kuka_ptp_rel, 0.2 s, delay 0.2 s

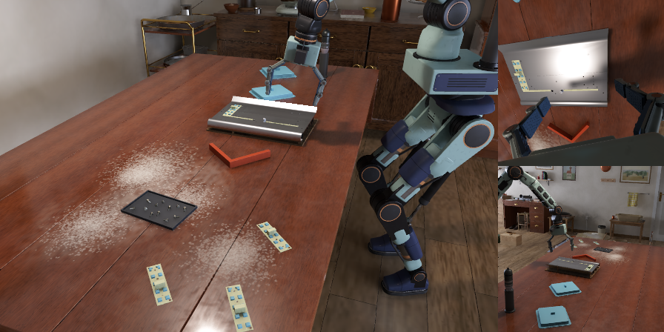R joints -15 35 12 103 -21 37 141, 530 189 111, 17 -4 -98, -97 18 -17, 137. Torso joints 329. Base. Camera 632 1401 554, 2 -87 -49, -100 -2 0

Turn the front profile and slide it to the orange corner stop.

PTP_REL {A1 -0.16, A2 0.18, A3 -0.12, A4 -0.19, A5 0.16, A6 0.06, A7 0.43}
